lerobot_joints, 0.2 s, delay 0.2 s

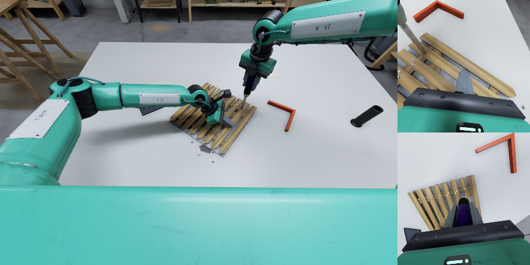R joints 113 34 -125 97 -73 68 94, 611 -199 171, 0 -1 -100, -65 -76 1, 29. L joints 72 19 -98 93 -82 38 -38, 512 -134 36, -12 -69 -71, -99 17 0, 0. Torso joints 591. Base. Camera 122 0 607, 52 0 -85, 1 -100 0
{"right_j1.pos": 113.3, "right_j2.pos": 34.1, "right_j3.pos": -124.8, "right_j4.pos": 97.1, "right_j5.pos": -73.0, "right_j6.pos": 68.2, "right_j7.pos": 93.9, "right_grip.pos": 27, "left_j1.pos": 72.2, "left_j2.pos": 18.6, "left_j3.pos": -98.0, "left_j4.pos": 92.7, "left_j5.pos": -82.0, "left_j6.pos": 37.9, "left_j7.pos": -37.5, "left_grip.pos": 0, "t1.pos": 591.4, "forward.pos": 0.0, "left.pos": 0.0, "turn_left.pos": 0.0}

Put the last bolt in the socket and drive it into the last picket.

{"right_j1.pos": 112.7, "right_j2.pos": 34.4, "right_j3.pos": -124.9, "right_j4.pos": 97.1, "right_j5.pos": -73.1, "right_j6.pos": 67.3, "right_j7.pos": 93.8, "right_grip.pos": 0, "left_j1.pos": 72.2, "left_j2.pos": 18.5, "left_j3.pos": -98.0, "left_j4.pos": 92.6, "left_j5.pos": -82.0, "left_j6.pos": 38.0, "left_j7.pos": -37.6, "left_grip.pos": 0, "t1.pos": 590.8, "forward.pos": 0.0, "left.pos": 0.0, "turn_left.pos": 0.0}
